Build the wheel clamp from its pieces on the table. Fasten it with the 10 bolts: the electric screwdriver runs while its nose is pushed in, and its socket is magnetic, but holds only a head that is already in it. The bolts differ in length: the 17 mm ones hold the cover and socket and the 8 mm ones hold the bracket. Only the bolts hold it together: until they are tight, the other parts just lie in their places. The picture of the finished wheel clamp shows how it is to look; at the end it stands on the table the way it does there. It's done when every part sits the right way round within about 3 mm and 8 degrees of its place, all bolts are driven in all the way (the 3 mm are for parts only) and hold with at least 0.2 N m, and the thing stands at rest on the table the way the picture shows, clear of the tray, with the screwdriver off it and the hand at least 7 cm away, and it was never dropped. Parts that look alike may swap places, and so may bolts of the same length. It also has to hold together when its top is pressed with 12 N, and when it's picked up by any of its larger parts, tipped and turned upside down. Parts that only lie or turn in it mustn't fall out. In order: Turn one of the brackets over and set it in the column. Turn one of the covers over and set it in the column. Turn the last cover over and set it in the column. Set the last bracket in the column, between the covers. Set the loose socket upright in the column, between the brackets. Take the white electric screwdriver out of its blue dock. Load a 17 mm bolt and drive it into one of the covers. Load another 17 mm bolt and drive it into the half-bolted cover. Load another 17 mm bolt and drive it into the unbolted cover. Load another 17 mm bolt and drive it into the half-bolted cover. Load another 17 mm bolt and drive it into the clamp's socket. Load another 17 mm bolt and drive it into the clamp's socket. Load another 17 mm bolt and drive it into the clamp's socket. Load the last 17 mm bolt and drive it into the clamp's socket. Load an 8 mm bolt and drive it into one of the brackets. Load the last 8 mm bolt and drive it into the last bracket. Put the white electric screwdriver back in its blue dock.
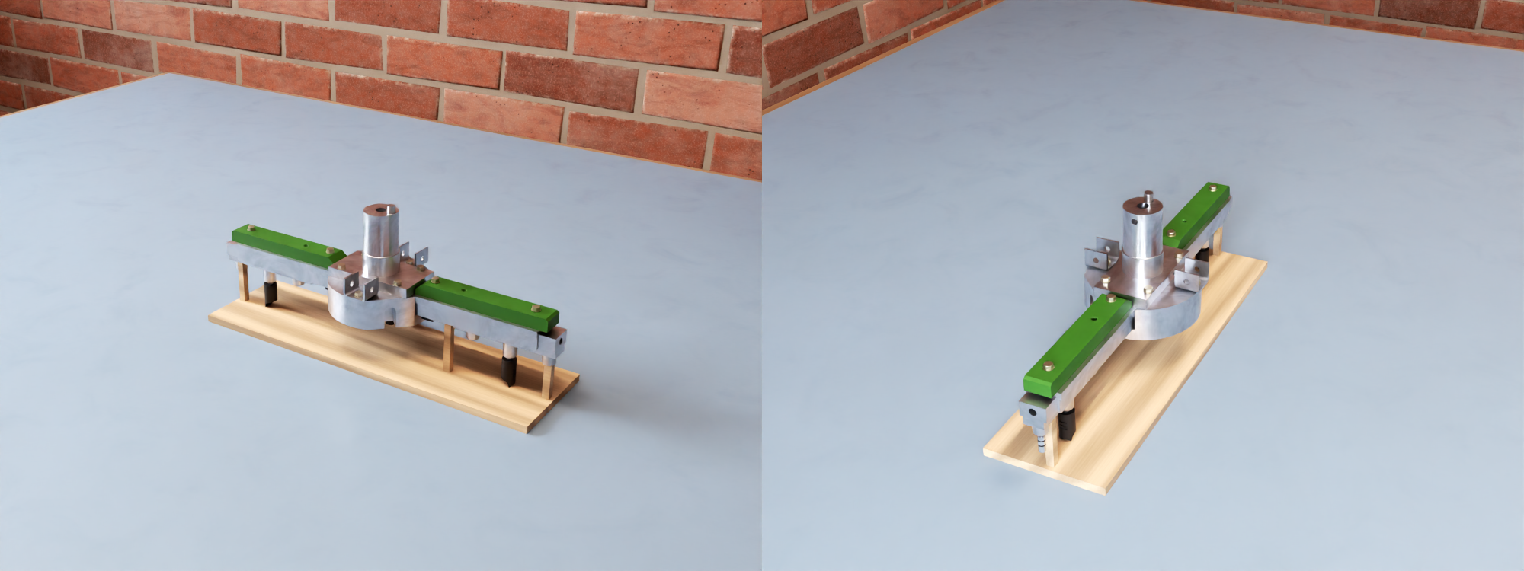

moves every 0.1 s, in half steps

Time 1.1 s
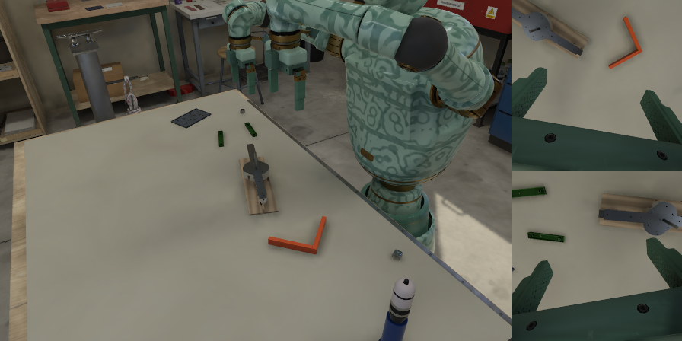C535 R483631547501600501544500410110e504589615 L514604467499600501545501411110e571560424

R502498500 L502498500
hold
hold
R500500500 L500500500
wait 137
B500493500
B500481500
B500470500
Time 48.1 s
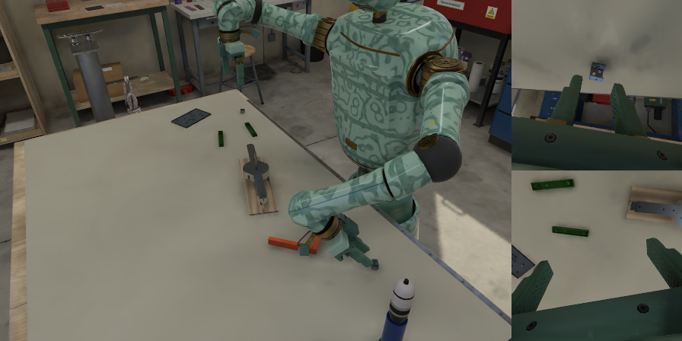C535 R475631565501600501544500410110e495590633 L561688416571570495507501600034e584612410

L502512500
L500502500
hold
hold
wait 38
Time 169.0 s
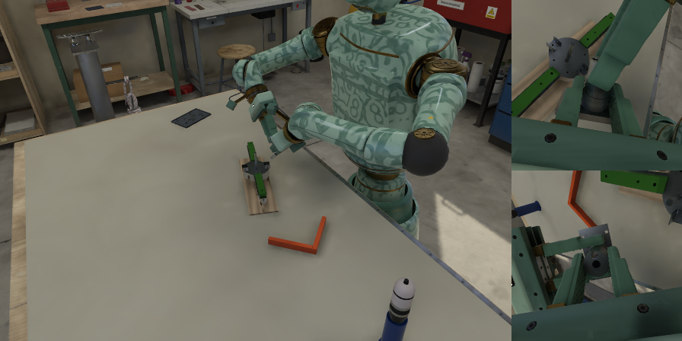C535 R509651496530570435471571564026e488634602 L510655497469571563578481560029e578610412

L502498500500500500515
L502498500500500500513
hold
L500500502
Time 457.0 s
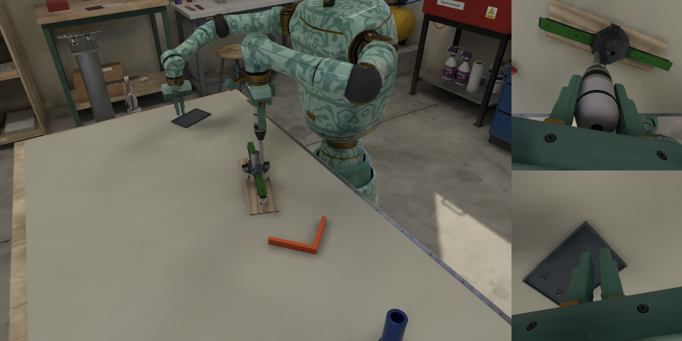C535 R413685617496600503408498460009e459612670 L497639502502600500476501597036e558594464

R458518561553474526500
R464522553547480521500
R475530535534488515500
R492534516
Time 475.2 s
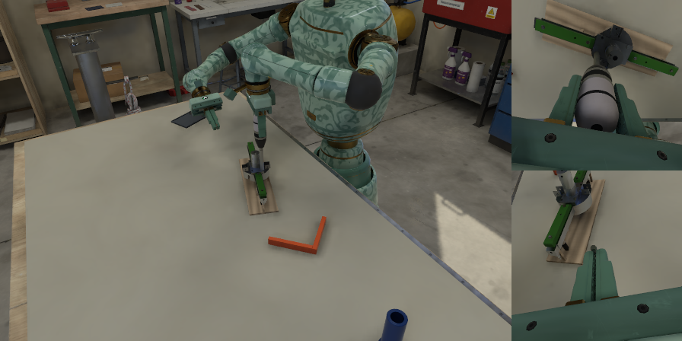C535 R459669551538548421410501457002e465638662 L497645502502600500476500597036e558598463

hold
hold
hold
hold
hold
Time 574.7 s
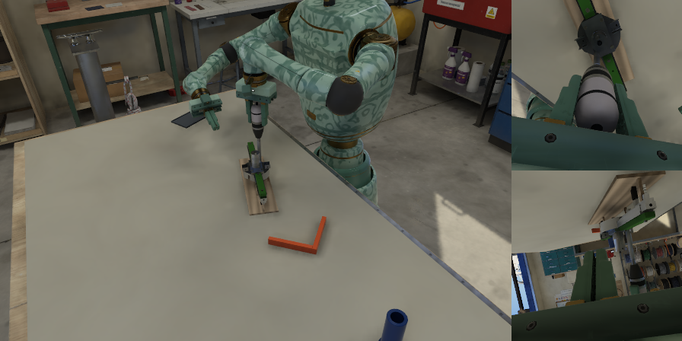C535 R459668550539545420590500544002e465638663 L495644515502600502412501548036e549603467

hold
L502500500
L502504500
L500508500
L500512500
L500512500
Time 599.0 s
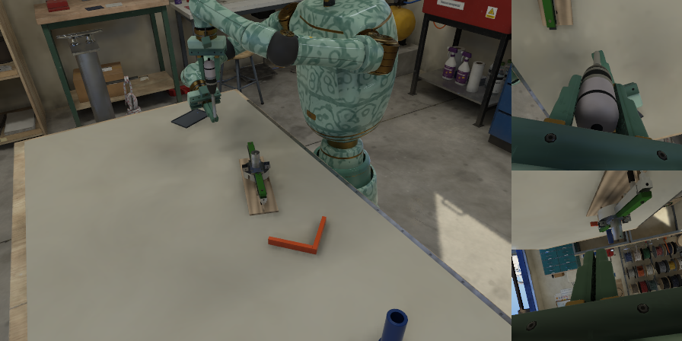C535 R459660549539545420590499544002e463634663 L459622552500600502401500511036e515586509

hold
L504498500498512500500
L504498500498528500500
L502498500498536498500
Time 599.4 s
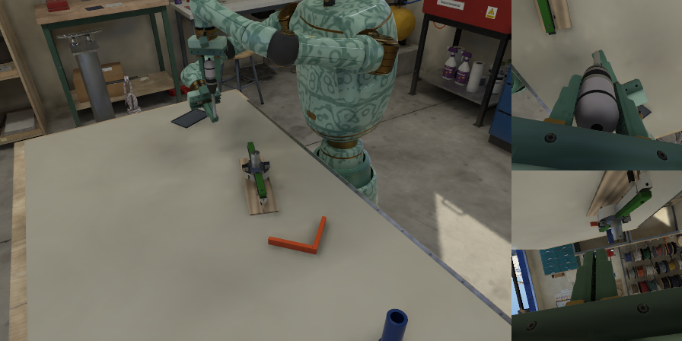C535 R459660549539545420590499544002e463634663 L459622552500600502403499524036e515586508

L502498500498536498500
L502498500498536500500
L504498500498538500500
L504498500500538498500
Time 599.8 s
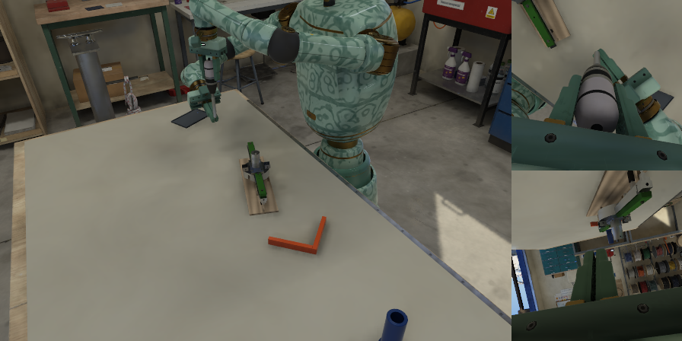C535 R459660549539545420590499544002e463634663 L459622552500600501414500550036e516584508

L502498500500536498500
L502498500498536500500e498502502
L504498502498534500500
L502500500500522498500
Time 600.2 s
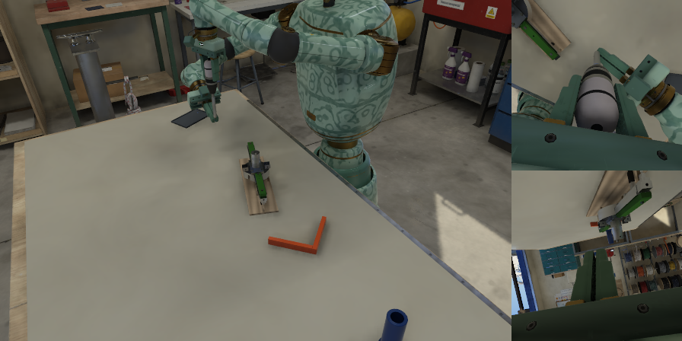C535 R459660549539545420590499544002e463634663 L459622552500600500429500571036e516584509

L502498500500508498500
hold
hold
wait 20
R500496502
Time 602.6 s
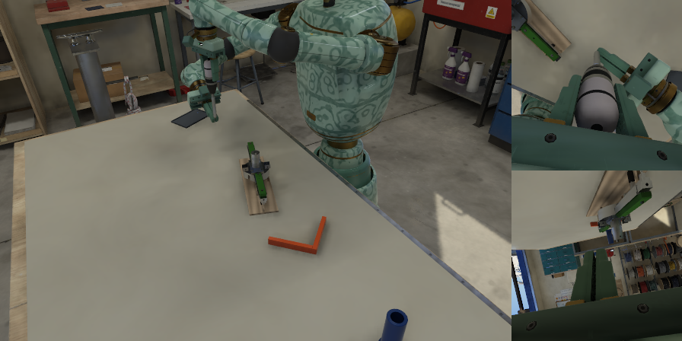C535 R459660550539545420590499544002e463634663 L459622552501600500430500572036e516584509

R502496504
hold
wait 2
R502498500
L502500500498510500500
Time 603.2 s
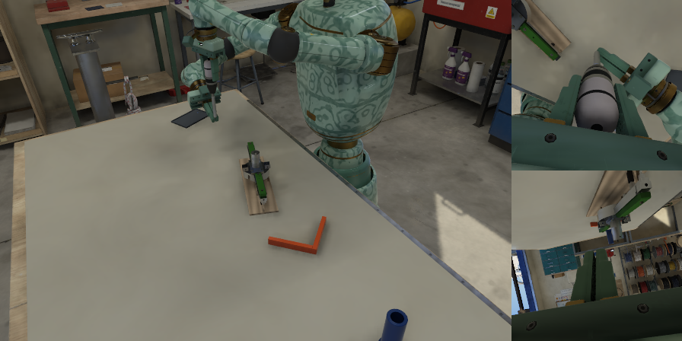C535 R459660550539545420590499544002e463634664 L459622552501600501430500572036e516584509

L502498500498524500500
L502498500498534500500
L502498500498538500500
L502498500498538500500
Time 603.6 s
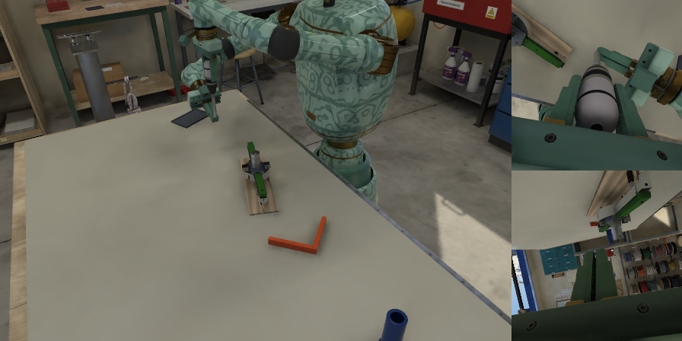C535 R459659550539545420590499544002e463634664 L459622552501600500448500586036e516583509

L502496500498536500500
L502496500500536500500
L502496500500536500500
L502496500498526500500
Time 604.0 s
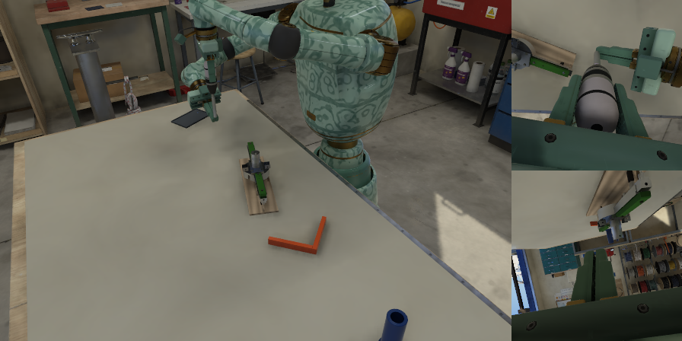C535 R459659550539545420590499544001e463634664 L459622552501600500474500597036e516582509

L502496500498512500500
hold
hold
hold
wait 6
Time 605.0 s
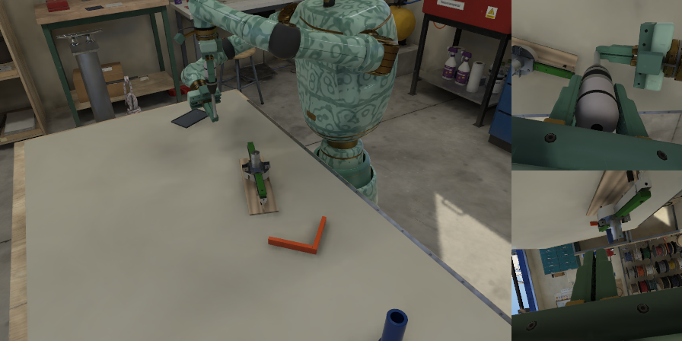C535 R459659550539545420590499544002e463634664 L459622552501600500479501598036e516581509

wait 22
R502498500500500500515
R502500500500500500508
hold
R496502512502500500500
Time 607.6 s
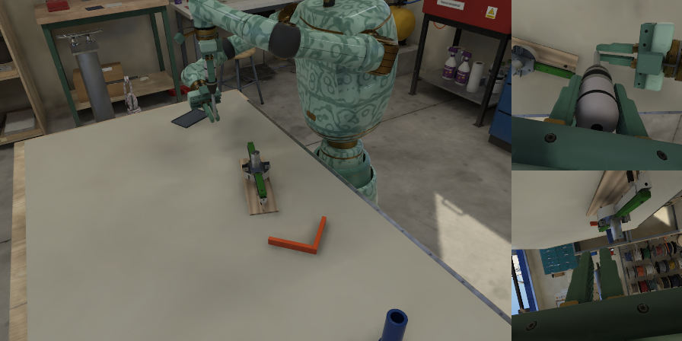C535 R459660550539545420590499544009e463634664 L459622551501600499479501598036e516581509

R487506532504500502500
R478514555512502504500
R472526579524504507500
R469530591532504509500 L504490496
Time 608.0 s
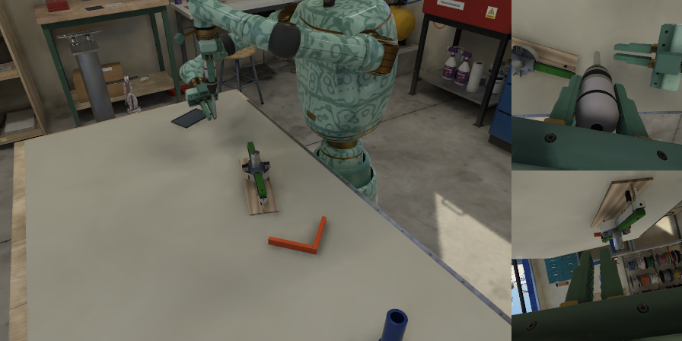C535 R454663561537554424591497542009e464630671 L459622551501600499479501598036e516581509

R469532595534504511500 L510476486
R467532595536506511500 L521480465
R467530597536506511500 L534498439
R467530597536506511500 L542512421
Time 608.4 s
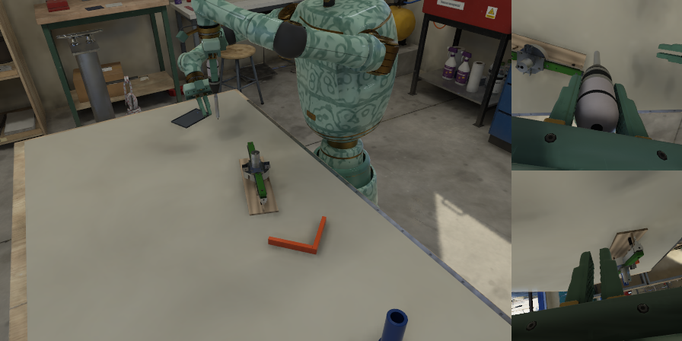C535 R447671582529574439593494537009e466622681 L463620544500600499479501598036e520580501

R467532595536506511500 L544514415
R467532597534506511500 L546514415
R467530599534508513500 L546516415500500498500
R465528599536508515500 L546516417
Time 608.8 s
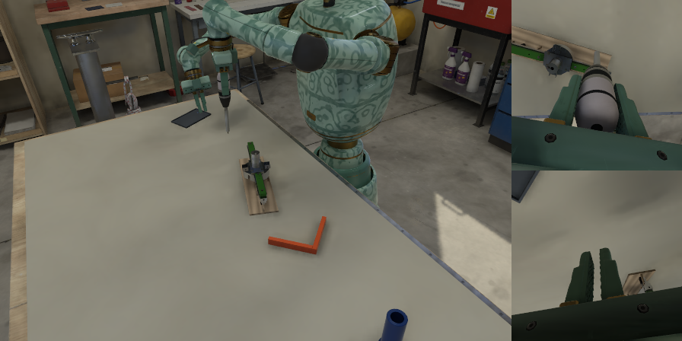C535 R439678603519589458595494530009e469617688 L473624525500600499479501598036e531583485

R465528599536508513500 L546516417e558520440
R465530599534508513500 L542520423
R465530599534508515500 L536526433500500498500
R469530589532508513500 L525534455
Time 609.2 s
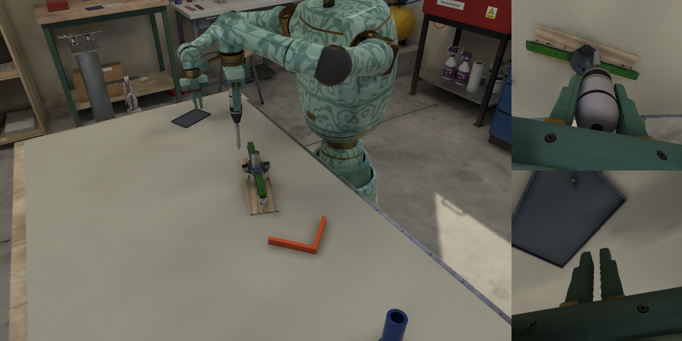C535 R431685625507598480597497523009e472614693 L481629509501600499479501598036e543587473

R476534573526506511500 L515542476
R483536548516504508500e502498500 L506540490
R493536522508502504500 L502534496
R500524506 L502522498
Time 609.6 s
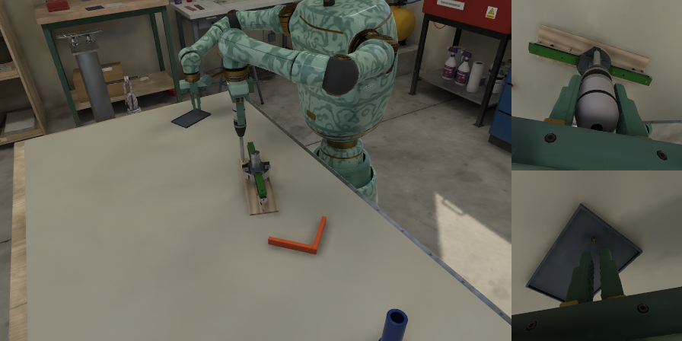C535 R427693636502600493598500520009e473614694 L483638505501600499479501598036e546592470

L502510500
R500500500
hold
hold
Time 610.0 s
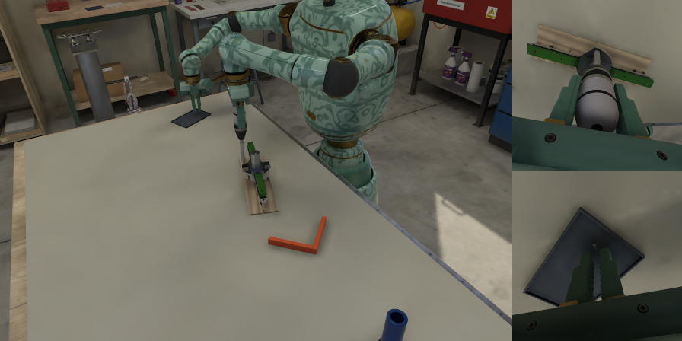C535 R427694636502600493598500519009e473615693 L483639505502600499479501598036e546593470

R502500500
hold
hold
hold
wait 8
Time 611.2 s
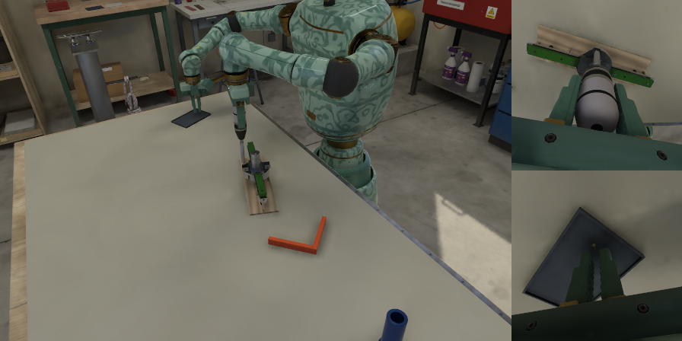C535 R428695636502600493598500520009e473615693 L483639505502600499479501598036e546593470

hold
hold
hold
hold
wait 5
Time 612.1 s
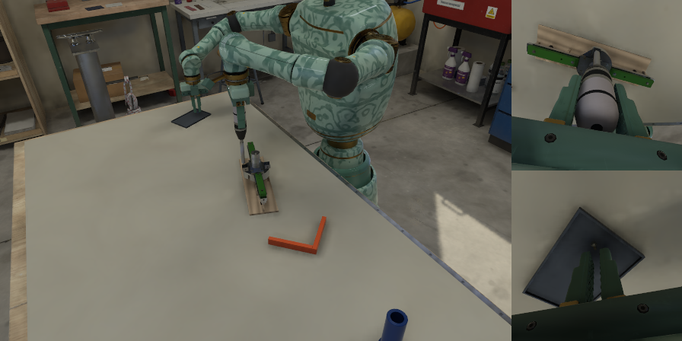C535 R428695636502600493598500520009e473615693 L483639505502600499479501598036e546593470

hold
hold
hold
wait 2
L502498500
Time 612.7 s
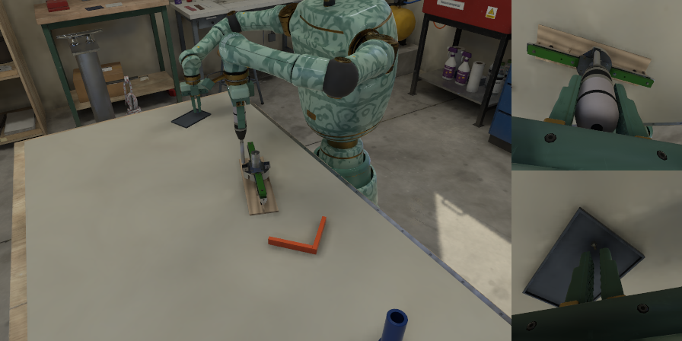C535 R428695636502600493598500520009e473615693 L483639505502600499479501598036e546593470

L504506500
L504514500
L502514502
L502510502
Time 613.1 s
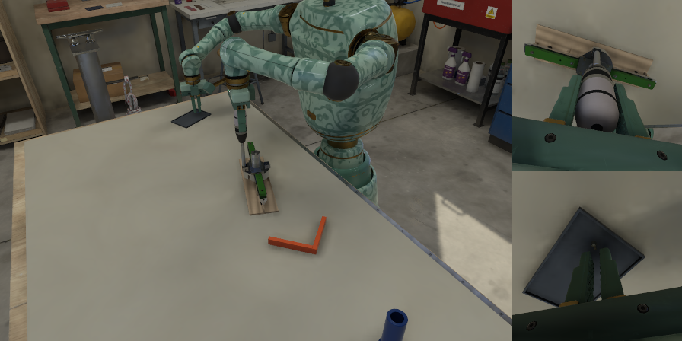C535 R428695636502600493598500520009e473615693 L483643505501600499479501598036e546594470

L502506500
L502500500
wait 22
L500498500
hold
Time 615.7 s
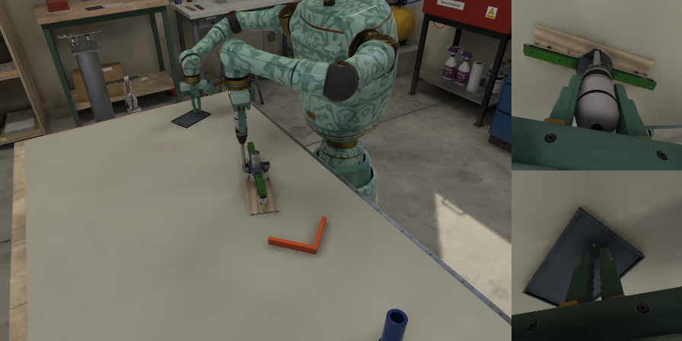C535 R428695636502600493598500520009e473615693 L483643505502600499479501598036e546595470

L500502500
L502504500
L502502500
hold
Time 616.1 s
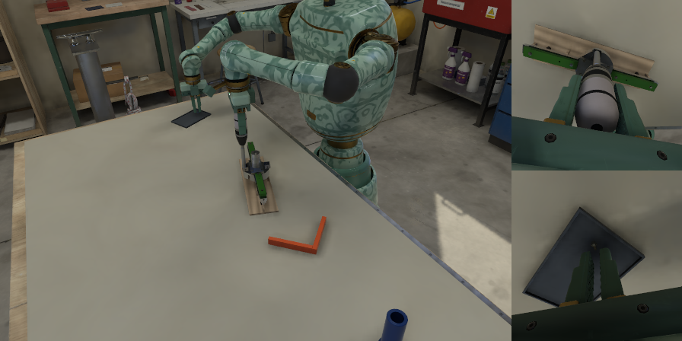C535 R428695636502600493598500520009e473615693 L483644505502600499479501598036e546596470

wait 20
L500498500
L502502502
L502504502
hold
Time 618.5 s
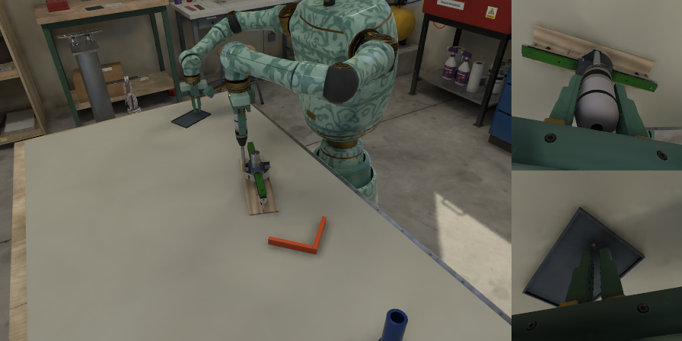C535 R428695636502600493598500520009e473615693 L483645505502600499479501598036e546596470

hold
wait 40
R500504500 L500502500
R500512500 L500506500
R500514500 L500510500
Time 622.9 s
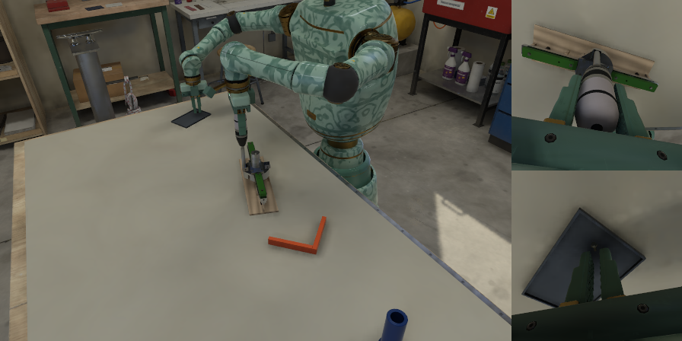C535 R428696636502600493598500520009e473615693 L483645505502600499479501598036e546596470

R500512500 L502510500
R502508500 L502510500
hold
hold
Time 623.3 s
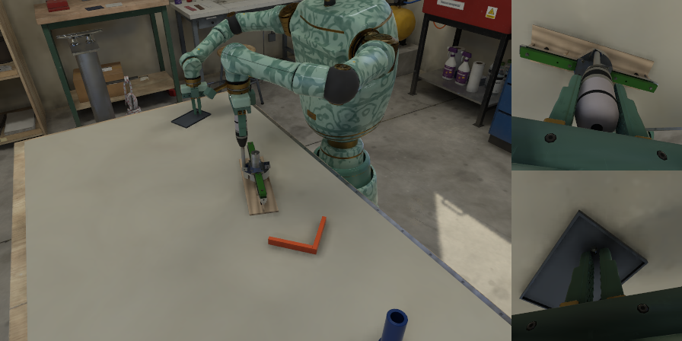C535 R427697636501600493598500519009e472616693 L483646506501600500479500598036e546597469

L500506498
hold
hold
hold
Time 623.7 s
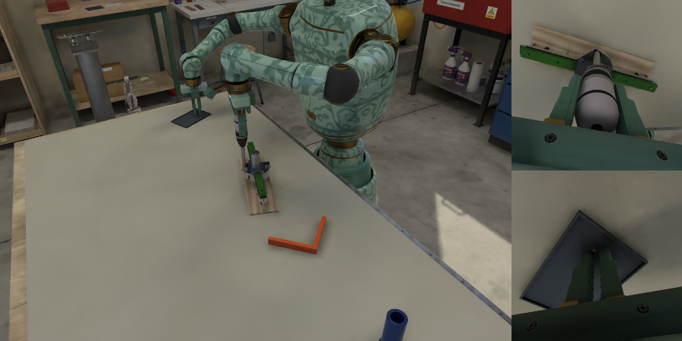C535 R427697636501600493598500519009e472616693 L483646505501600500479500598036e546597469

hold
hold
hold
hold
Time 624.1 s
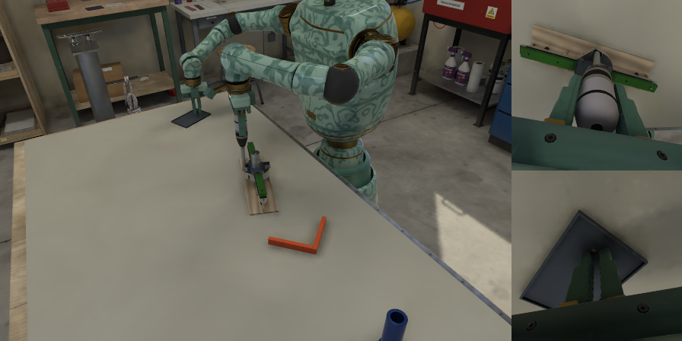C535 R427697636501600493598500519009e472616693 L483646505501600500479500598036e546597469

hold
hold
hold
hold
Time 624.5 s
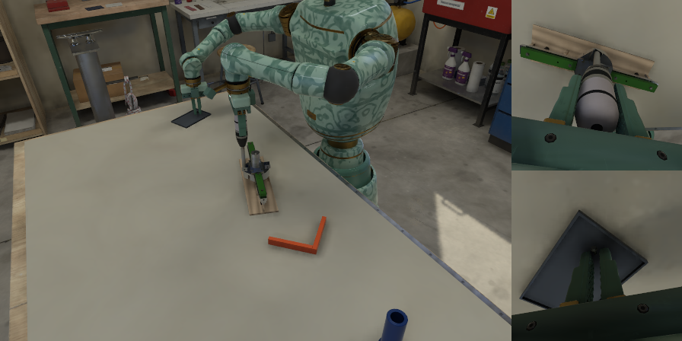C535 R427697636501600493598500519009e472616693 L483646505501600500479500598036e546597469

hold
hold
hold
hold
